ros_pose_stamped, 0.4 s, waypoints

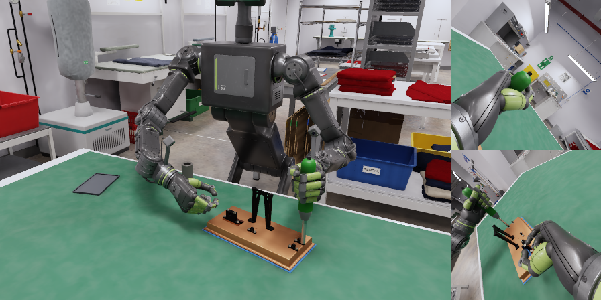R 502 158 87, -60 73 -34, 80 56 -20, 5, tips 18 33 106, 18 62 108, 6 43 74, -10 40 66, -21 39 59. L 572 365 216, 86 -52 5, -51 -85 -13, 0, tips 35 -63 103, 20 -36 70, 6 -35 69, -9 -31 65, -22 -30 63. Base. Camera 1270 567 562, -83 -42 -36, -46 89 1
right_pose: {position: {x: 0.5025, y: 0.1577, z: 0.0866}, orientation: {x: -0.427, y: -0.697, z: -0.190, w: 0.544}}
right_gripper: {position: 0.0047}
right_thumb: {thumb_x: 0.0176, thumb_y: 0.0328, thumb_z: 0.1065}
right_index: {index_x: 0.0179, index_y: 0.0616, index_z: 0.1080}
right_middle: {middle_x: 0.0062, middle_y: 0.0432, middle_z: 0.0743}
right_ring: {ring_x: -0.0099, ring_y: 0.0403, ring_z: 0.0662}
right_little: {little_x: -0.0212, little_y: 0.0393, little_z: 0.0593}
left_pose: {position: {x: 0.5725, y: 0.3648, z: 0.2157}, orientation: {x: 0.651, y: -0.227, z: 0.709, w: 0.148}}
left_gripper: {position: 0.0000}
left_thumb: {thumb_x: 0.0354, thumb_y: -0.0632, thumb_z: 0.1028}
left_index: {index_x: 0.0198, index_y: -0.0362, index_z: 0.0697}
left_middle: {middle_x: 0.0056, middle_y: -0.0347, middle_z: 0.0694}
left_ring: {ring_x: -0.0089, ring_y: -0.0309, ring_z: 0.0649}
left_little: {little_x: -0.0216, little_y: -0.0297, little_z: 0.0630}
base: {forward: 0.0000, left: 0.0000, turn_left: 0.000}

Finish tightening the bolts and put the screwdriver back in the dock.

right_pose: {position: {x: 0.5028, y: 0.1579, z: 0.0864}, orientation: {x: -0.427, y: -0.697, z: -0.190, w: 0.543}}
right_gripper: {position: 0.0040}
right_thumb: {thumb_x: 0.0177, thumb_y: 0.0330, thumb_z: 0.1069}
right_index: {index_x: 0.0178, index_y: 0.0614, index_z: 0.1078}
right_middle: {middle_x: 0.0062, middle_y: 0.0434, middle_z: 0.0746}
right_ring: {ring_x: -0.0099, ring_y: 0.0403, ring_z: 0.0660}
right_little: {little_x: -0.0210, little_y: 0.0393, little_z: 0.0593}
left_pose: {position: {x: 0.5727, y: 0.3646, z: 0.2135}, orientation: {x: 0.647, y: -0.228, z: 0.712, w: 0.152}}
left_thumb: {thumb_x: 0.0343, thumb_y: -0.0655, thumb_z: 0.1012}
left_index: {index_x: 0.0205, index_y: -0.0432, index_z: 0.0547}
left_middle: {middle_x: 0.0047, middle_y: -0.0466, middle_z: 0.0592}
left_ring: {ring_x: -0.0110, ring_y: -0.0429, ring_z: 0.0538}
left_little: {little_x: -0.0213, little_y: -0.0388, little_z: 0.0481}
base: {forward: 0.0001, left: -0.0001, turn_left: 0.000}
